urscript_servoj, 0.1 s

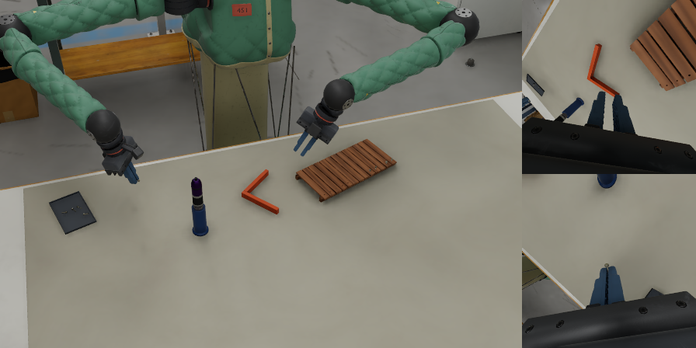R joints 81 82 -88 112 -81 76 -27, 636 -510 135, 0 25 -97, 82 -56 -14, 2. L joints 87 39 -94 113 97 -58 30, 684 -18 164, -4 -48 -87, 64 66 -40, 14. Torso joints 626. Base. Camera 1988 -552 1357, -70 22 -68, 29 96 1
servoj([1.4104, 1.4378, -1.5356, 1.9549, -1.4180, 1.3344, -0.4738]) # right
rq_move(251) # right
servoj([1.5214, 0.6816, -1.6370, 1.9732, 1.6941, -1.0170, 0.5261]) # left
rq_move(223) # left
set_torso([0.626])
set_base([0.000, 0.000, 0.0000])

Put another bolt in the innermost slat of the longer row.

servoj([1.3972, 1.3864, -1.5144, 1.9842, -1.3930, 1.3070, -0.5607]) # right
rq_move(255) # right
servoj([1.4720, 0.6225, -1.5880, 1.9612, 1.6656, -0.9398, 0.3717]) # left
set_torso([0.628])
set_base([0.000, 0.000, 0.0001])
